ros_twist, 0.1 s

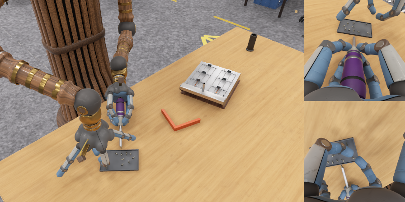R 712 -404 817, -1 0 -100, -98 17 1, 13, tips 0 -16 163, 146 0 158, 0 16 162, -146 0 158. L 616 -230 811, 71 -58 -41, -13 -67 73, 21, tips 0 21 177, 22 0 178, 0 -20 177, -19 0 178. Base. Camera 1260 -660 1630, -53 51 -68, 69 72 0

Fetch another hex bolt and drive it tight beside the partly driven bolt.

right_twist: {linear: {x: 0.000, y: 0.000, z: 0.000}, angular: {x: 0.00, y: 0.00, z: 0.00}}
right_gripper: {position: 0.013}
right_thumb: {thumb_x: 0.000, thumb_y: 0.000, thumb_z: 0.000}
right_index: {index_x: 0.000, index_y: 0.000, index_z: 0.000}
right_middle: {middle_x: 0.000, middle_y: 0.000, middle_z: 0.000}
right_ring: {ring_x: 0.000, ring_y: 0.000, ring_z: 0.000}
left_twist: {linear: {x: 0.009, y: -0.010, z: 0.000}, angular: {x: 0.00, y: 0.00, z: 0.00}}
left_gripper: {position: 0.007}
left_thumb: {thumb_x: 0.000, thumb_y: 0.000, thumb_z: 0.000}
left_index: {index_x: 0.000, index_y: 0.000, index_z: 0.000}
left_middle: {middle_x: 0.000, middle_y: 0.000, middle_z: 0.000}
left_ring: {ring_x: 0.000, ring_y: 0.000, ring_z: 0.000}
cmd_vel: {linear: {x: 0.000, y: 0.000}, angular: {z: 0.00}}
